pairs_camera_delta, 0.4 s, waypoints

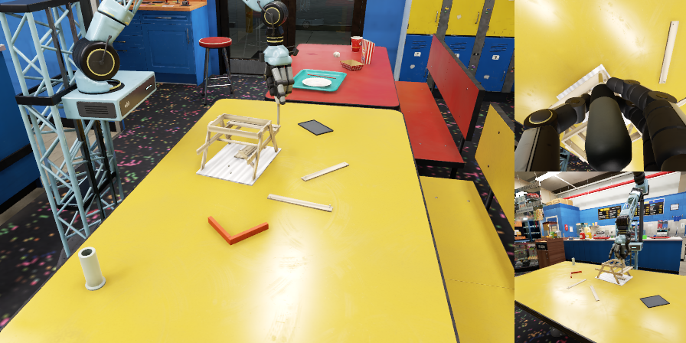R 71 -304 1516, 3 88 46, 49 39 -78, 24, tips 0 -22 175, 30 18 177, 0 26 178, -30 95 177. Base. Camera 729, -1 -87 -49

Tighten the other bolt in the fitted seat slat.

position x=+1 y=+2 z=-5 rotation rx=-0.2 ry=-15.1 rz=-8.5 grip=-15 thumb thumb_x=+0 thumb_y=+24 thumb_z=-11 index index_x=+0 index_y=-19 index_z=-8 middle middle_x=+0 middle_y=-22 middle_z=-8 ring ring_x=+0 ring_y=+0 ring_z=+0 | base forward=+0 left=+0 turn_left=+0.0
